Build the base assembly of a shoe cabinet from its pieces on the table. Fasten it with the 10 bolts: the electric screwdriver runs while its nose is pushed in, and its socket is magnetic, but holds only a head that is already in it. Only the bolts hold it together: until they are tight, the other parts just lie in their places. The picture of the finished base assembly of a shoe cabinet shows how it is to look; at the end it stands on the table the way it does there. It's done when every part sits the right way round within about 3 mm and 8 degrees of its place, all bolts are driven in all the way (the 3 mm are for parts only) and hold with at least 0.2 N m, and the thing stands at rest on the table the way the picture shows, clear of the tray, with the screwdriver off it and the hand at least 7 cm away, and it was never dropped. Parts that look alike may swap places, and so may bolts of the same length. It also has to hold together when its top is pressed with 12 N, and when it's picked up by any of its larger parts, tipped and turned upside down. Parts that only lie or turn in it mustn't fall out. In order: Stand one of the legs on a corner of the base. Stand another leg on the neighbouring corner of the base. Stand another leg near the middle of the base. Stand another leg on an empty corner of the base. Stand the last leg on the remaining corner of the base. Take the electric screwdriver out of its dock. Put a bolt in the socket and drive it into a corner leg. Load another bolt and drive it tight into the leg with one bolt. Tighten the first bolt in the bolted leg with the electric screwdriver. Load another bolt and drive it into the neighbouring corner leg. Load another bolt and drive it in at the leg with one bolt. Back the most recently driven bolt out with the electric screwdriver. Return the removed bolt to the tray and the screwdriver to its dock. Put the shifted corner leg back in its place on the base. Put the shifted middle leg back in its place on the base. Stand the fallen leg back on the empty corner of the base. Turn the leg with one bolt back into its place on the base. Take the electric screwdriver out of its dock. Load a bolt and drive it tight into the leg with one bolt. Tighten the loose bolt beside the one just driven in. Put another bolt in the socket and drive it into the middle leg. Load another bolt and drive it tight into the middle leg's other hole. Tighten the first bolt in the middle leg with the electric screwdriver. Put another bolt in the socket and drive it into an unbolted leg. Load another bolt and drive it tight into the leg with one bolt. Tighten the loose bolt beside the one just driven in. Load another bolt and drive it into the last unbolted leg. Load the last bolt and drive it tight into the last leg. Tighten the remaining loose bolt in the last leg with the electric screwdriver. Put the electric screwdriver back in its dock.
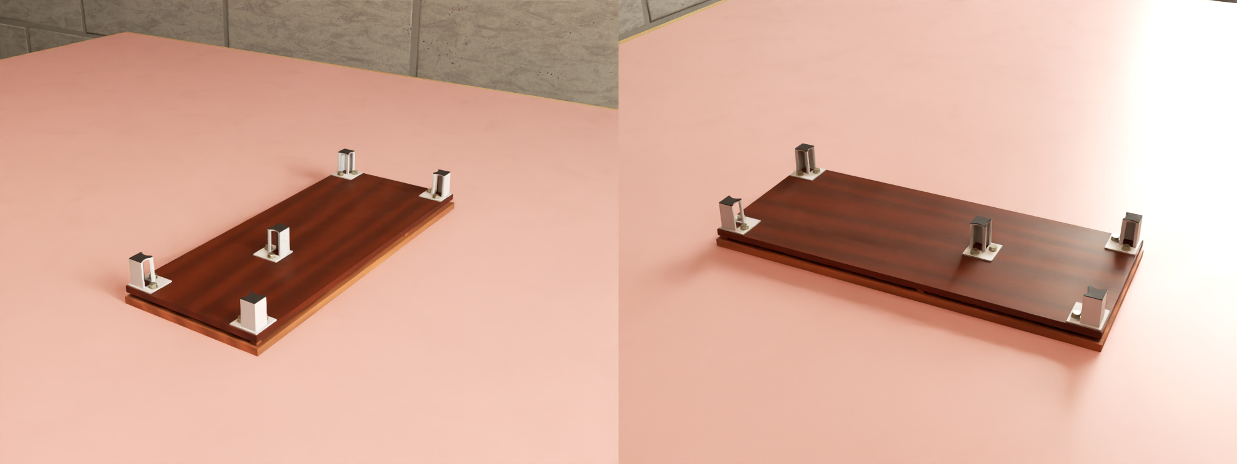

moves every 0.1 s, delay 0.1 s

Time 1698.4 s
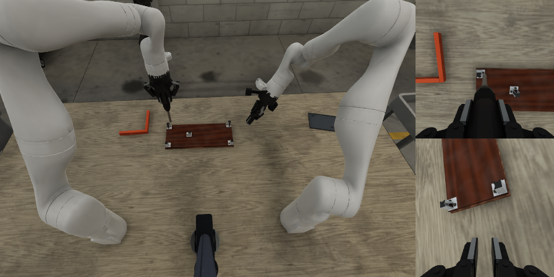C557 R548680395454584470517541589016e597556367 L455648398501600504600499507028e428533329

R554500502495520486500e497487487
R554500503496520486500
R554500502496520486500
R554499502497521487500
R555499502498521487500
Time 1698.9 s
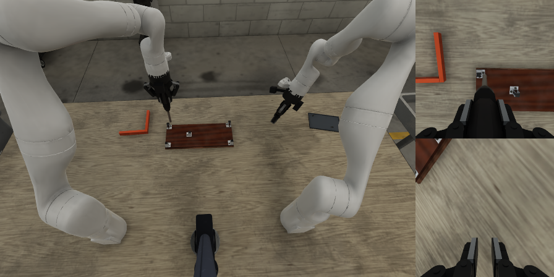C557 R581680396467592479562538568016e598549359 L455648398501600504600499507028e428533329

R555499502498521487500
R554500503499522488500
R555500503500522488500
R555499502500522489500
R556500501500523489500
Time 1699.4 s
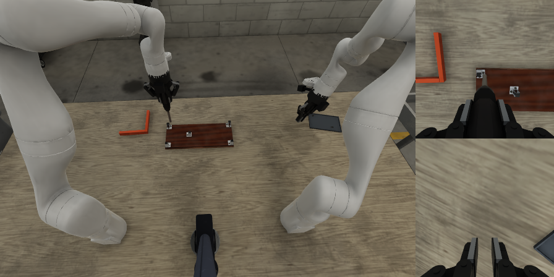C557 R607680397479597486589524540016e599547356 L455648398501600504600499507028e428533329

R556501501501523490500
R553502502502523490500
R553502502503522490500
R550502502503521491500e504505504
R543506502503518493500
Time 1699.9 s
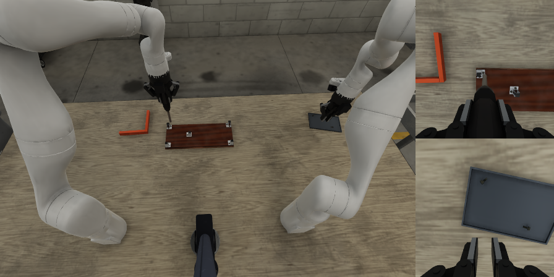C557 R636680398493600495600507499016e603548356 L455648398501600504600499507028e428533329

R533512502503514495500
R520517501502509497500
R510517500501505498500
R503514501
R501511500
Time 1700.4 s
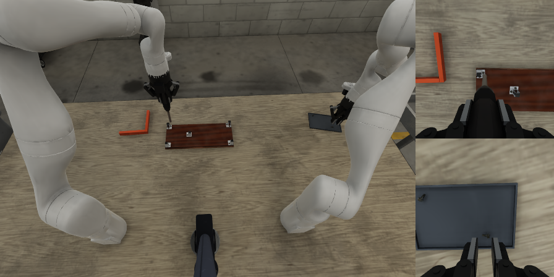C557 R649687398499600499598501479016e607553360 L455648398501600504600499507028e428533329

hold
R499502499
hold
R500500500
hold
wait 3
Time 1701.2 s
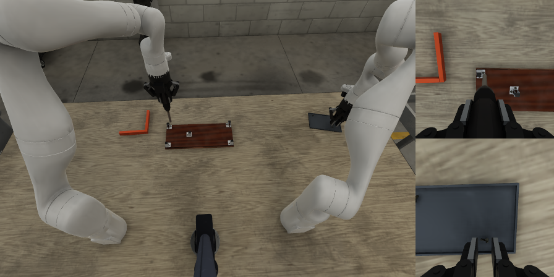C557 R650689398499600499598501480016e608554361 L455648398501600504600499507028e428533329

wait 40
R500501500
R500503499
R499506499
R499507498
R499508499
R500508499
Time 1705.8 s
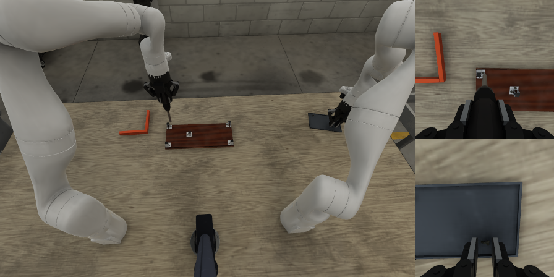C557 R649692398499600499598501480016e608555361 L455648398501600504600499507028e428533329

R500507500
R501504500
hold
R500502500500500499492
hold
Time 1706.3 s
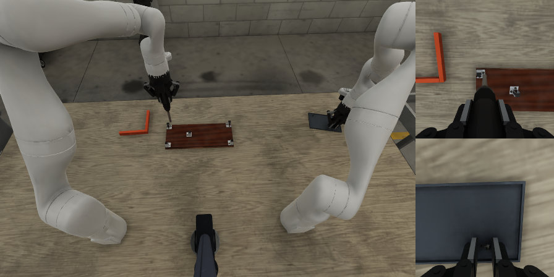C557 R649694398499600499598500480016e609556362 L455648398501600504600499507028e428533329

R500502500500500500500
R500502500500500500494
hold
hold
R500502499500500500497
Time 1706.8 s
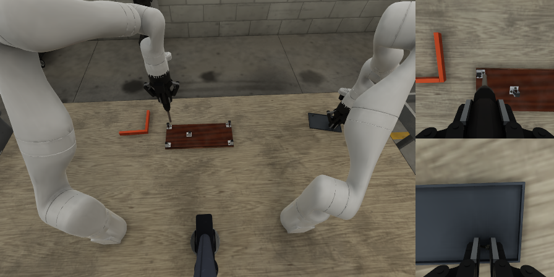C557 R649694398500600500598500480011e608556362 L455648398501600504600499507028e428533329

R500502499500500500506
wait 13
R500501500
R500500500
R500500502
R500500504
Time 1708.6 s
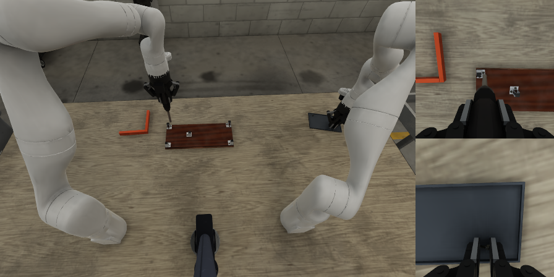C557 R649694398500600500598500480011e608556362 L455648398501600504600499507028e428533329

R500501504
R500501502500500500514
R500501501500500500505
hold
hold
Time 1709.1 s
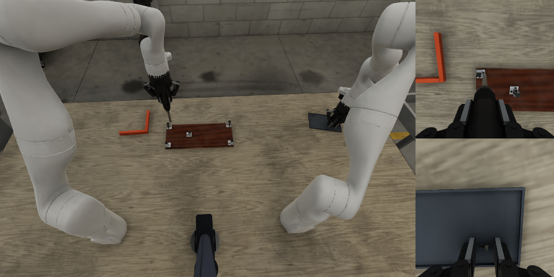C557 R649694399500600499598500480017e608557363 L455648398501600504600499507028e428533329

hold
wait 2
R501499499
R501497499500502500500
R500495499500506500500
R499495500500511500500
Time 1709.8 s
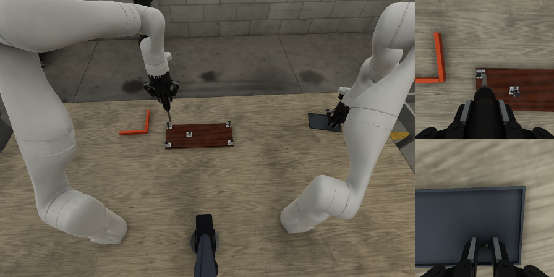C557 R650693399500600499597500477016e608556363 L455648398501600504600499507028e428533329

R498496500500518500500
R498496500500524500500
R497497501500527500500
R498498500500528500500
R498500500500529500500e486505509
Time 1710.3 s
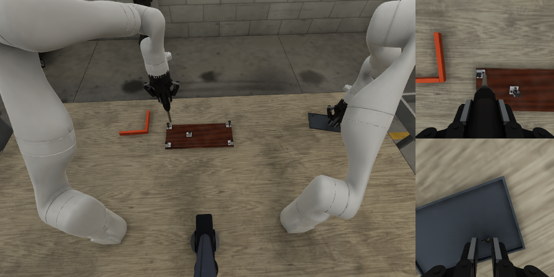C557 R649691399499600500584500446016e604556364 L455648398501600504600499507028e428533329

R499500500500530500500
R498500501500529500500
R500499500500529500500
R498499500500528500500
R498500500500528500500
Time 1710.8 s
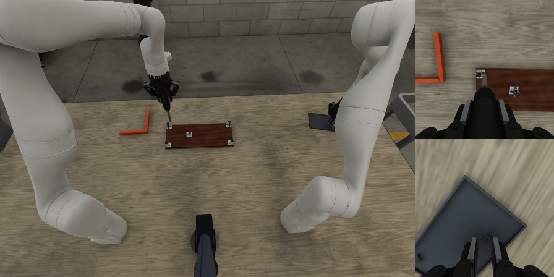C557 R648691399499600501539501408016e596558369 L455648398501600504600499507028e428533329

R498500500500528500500
R499499500499527500500
R499499501500524500500
R499499501500520500493
R499499500500514500500
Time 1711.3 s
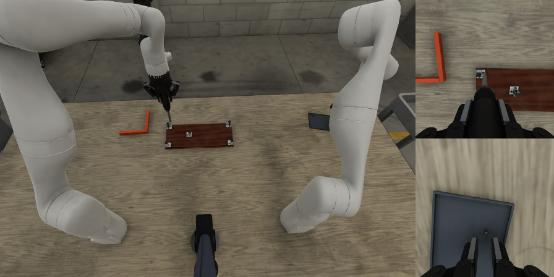C557 R647690399499600501495501400016e592560371 L455648398501600504600499507028e428533329

R499500501500509500500
hold
hold
R501499500
hold
hold
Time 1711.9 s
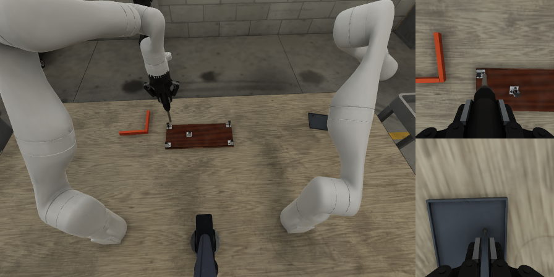C557 R647690399500600501480501402008e591561372 L455648398501600504600499507028e428533329

R500500500
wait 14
R500502500
R500505500
R499508499
R499509499
R499507500
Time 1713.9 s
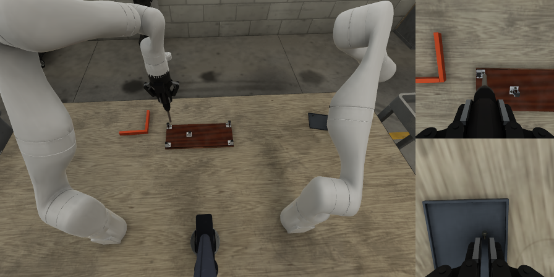C557 R647693398500600501480501402008e591562373 L455648398501600504600499507028e428533329

R500505500
hold
hold
R500503500500500500495
hold
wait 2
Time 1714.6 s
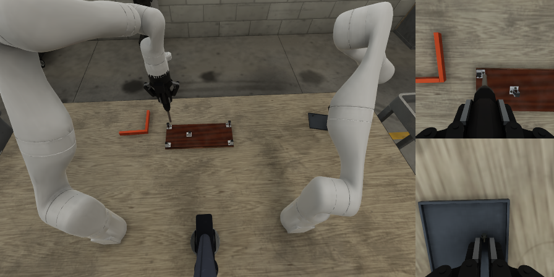C557 R647694398500600501480501402003e592563374 L455648398501600504600499507028e428533329

hold
hold
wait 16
R500502500
R500500501 L505497498500502498500
R499496501 L512494494501505496500
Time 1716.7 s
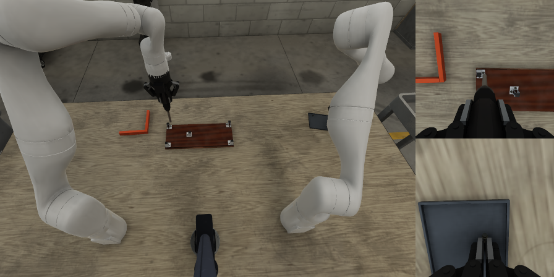C557 R647694398500600501480501402002e592563374 L455648398501600504600499507028e428533329

R498490501 L522489489503510493500
R497484501500498501500 L532484484504513491500
R492483499499493502500 L540481480505516489500
R485485498499487503500e495490492 L546480478506519487500
R476489498500480505500 L548479477507520486500
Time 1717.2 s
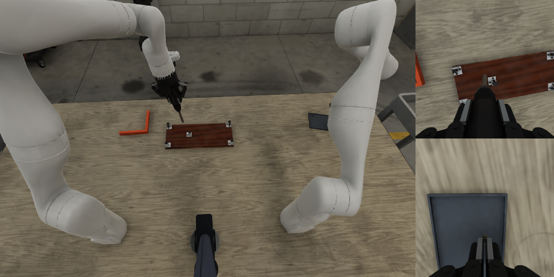C557 R644688398498600500487500401002e590558370 L471642390518598508597484483028e423528320

R470493496500474507500 L547478478507519486500
R467495494501470508500 L543483481507516488500
R464496494501468508500 L538491485507513490500
R462497494502468509500 L529500489505509493500
R460497495503469509500 L520505494503505496500
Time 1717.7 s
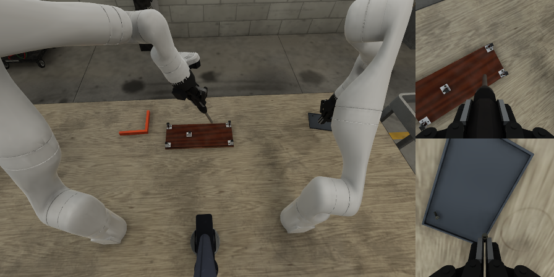C557 R629685397487599498532502405002e590553365 L492634380539591511584470454028e419526314

R462497495504469509500 L512509498501502498500
R461498496505469510500 L507508499
R462498495506470510500 L503504500
R462498496507470510500e505495494 L501501500
R463497496508470510500
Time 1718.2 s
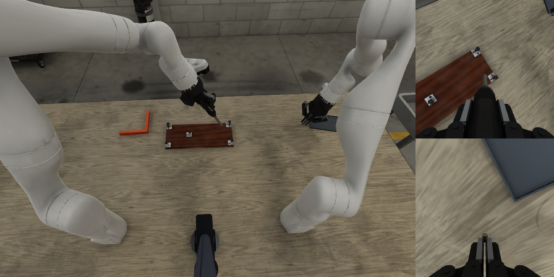C557 R608683394473596494577518439002e593548359 L498637378543590512580468450028e420527316

R463497496508471510500
R463497496509471510500
R463498495509472511500
R464498494510472511500
R465497495511473511500
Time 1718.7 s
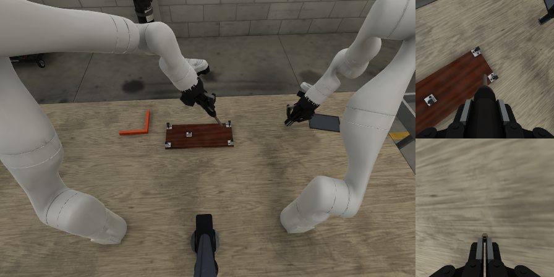C557 R588682392460591490592539492002e596547357 L498638378543590512580468450028e420527316

R465496495512474511500
R465496495513474511500
R465497495514474511500
R464497495514475511500
R465497495514476512500
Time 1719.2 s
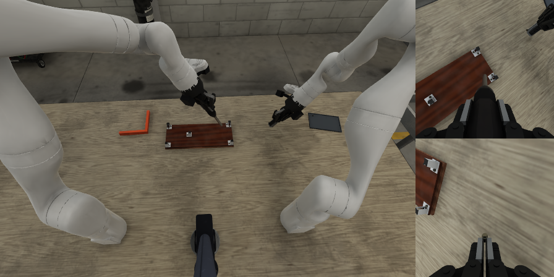C557 R569680390449585488573550546002e602547355 L498638378543590512580468450028e420527316

R465496495515476512500
R465496495516476512500e510507504
R465496495516477511500
R465497496517477512500
R465498496518477512500
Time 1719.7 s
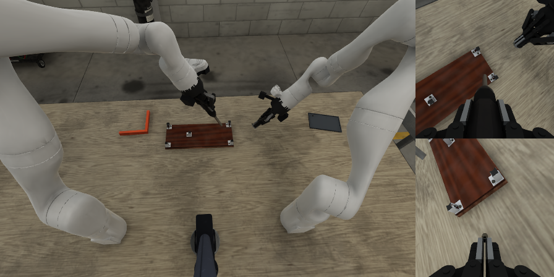C557 R550678387438577485533543584002e607550357 L498638378543590512581468450028e420527316

R465497496518478512500
R465496497519479512500
R466499496518482512500
R467502495515485511500
R472504495511489508500
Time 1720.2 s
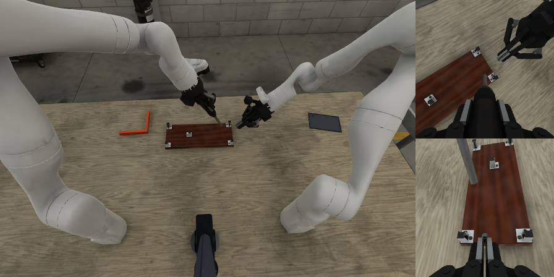C557 R531677385429569483489513599002e615558361 L498638378543590512581468450028e420527316

R480506497508493505500
R487507497
R492505498
R496503499500500500500
hold
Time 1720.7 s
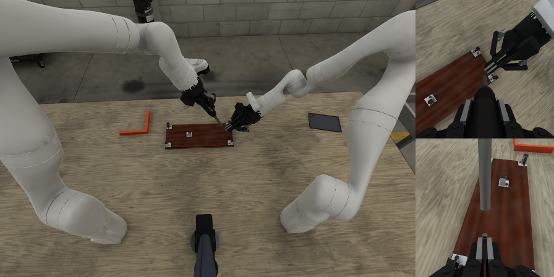C557 R520680384426565483477500597002e617566367 L498638378543590512581468450028e420527316

hold
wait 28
L501500500
L501501500
L502504500
L503506501
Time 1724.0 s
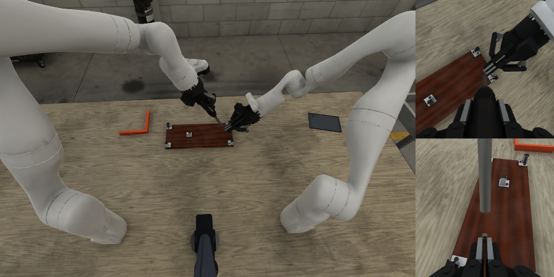C557 R520680383426565483477500597002e617566367 L499638379543590512581468450028e421527317

L505508501
L505508501
L504509501
L504508501
L503505501
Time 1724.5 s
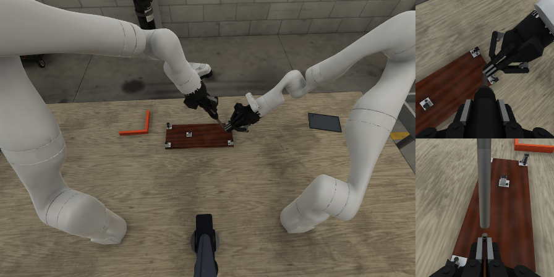C557 R520680383426565483477500597002e617566367 L501642379542590512581469450028e423528320

R500499500 L502503500
L501502500
L501502499
L501501499
L501501499501501499500
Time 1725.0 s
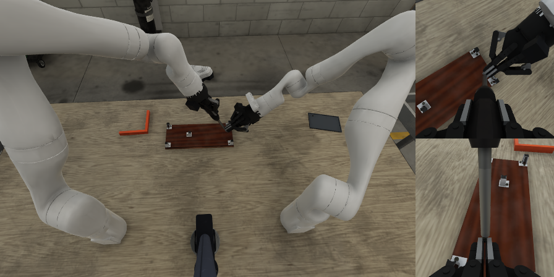C557 R520680384426565483477500597002e617566367 L502645379543590512581469450028e424529321

R500500500 L501501500504508500500
L500500500508518502500
L500500500510524503500
L499501500510524502500
L499501501510524502500
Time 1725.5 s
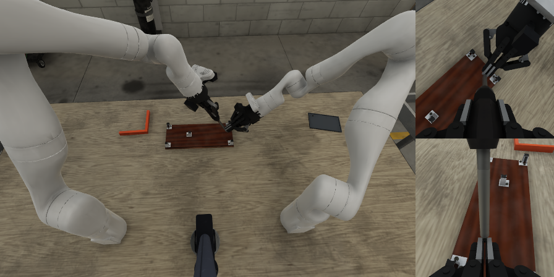C557 R520680384426565483477500597002e617566367 L502645379543589512568476430028e422530323

L500500501510524502500
L500500501509520502500
L501499500506514502500
L501499500500500500500
L500500500494485498500
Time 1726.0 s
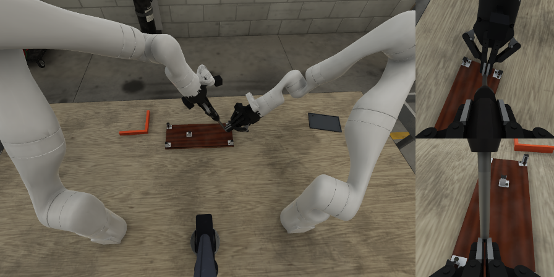C557 R520680383426565483477500597002e617566367 L502645379544589509537492407028e418531327

L500499500490477497500
L500499500489476498500
L500499501490476498500
L500500500490475498500
L499500500490475497500
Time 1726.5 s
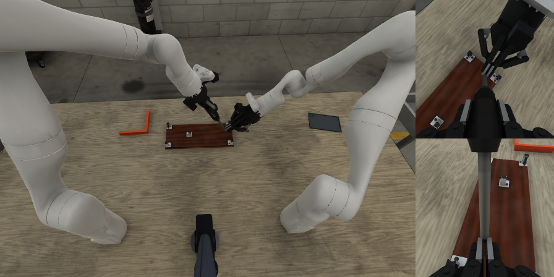C557 R520680384426565483477500597002e617566367 L502645379543589511570475433028e422530323

L499500500490476497500
L500499501490476498500
L500499501489475499500
L500500500490475498500
L499500500490476497500
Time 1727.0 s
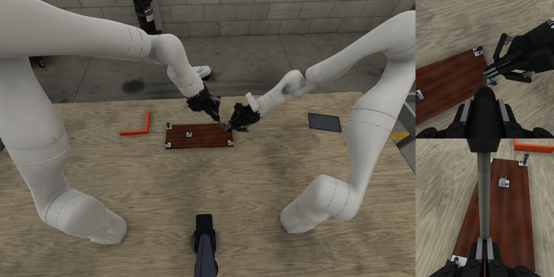C557 R520680384426565483477500597002e617566367 L502645379542590512588463472028e426529320

L500500500493484499500
hold
L500500500500499500500
hold
hold
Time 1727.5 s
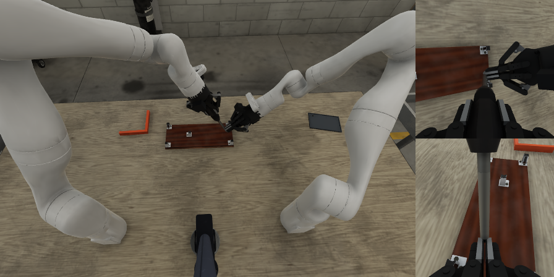C557 R520680384426565483477500597002e617566367 L502646379542590513591458497028e428529319

hold
hold
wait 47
R500500500500500500514
R500500500500500500507
hold
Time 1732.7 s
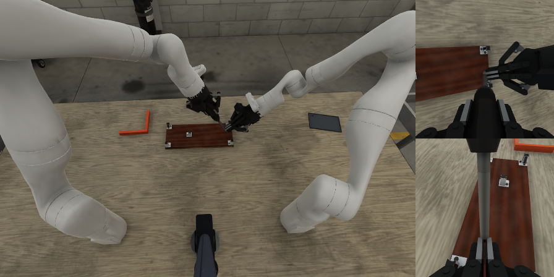C557 R520680384426565483477500597003e617566367 L502646379541590513591459497028e428529319

hold
R501500500 L500498500
R503499501 L498496500
R504497501500499500500 L494493499500499501500
R504496501500497499500 L487491498499499502500
R497498498501493498500 L477491497499499504500
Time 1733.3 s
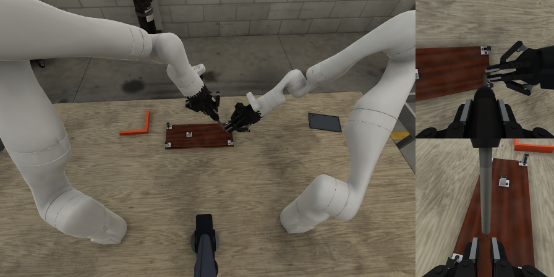C557 R521679384426565482476500597013e617565366 L500644379540591513592460498028e427528317

R486499496501487498500 L465493498498499508500
R472500493501481498500 L455496496497499511500
R460502490500476498500 L448498494496498513500
R452504487499473499500e438518530 L444499493496497514500
R452505487498473501500 L443500492496497514500
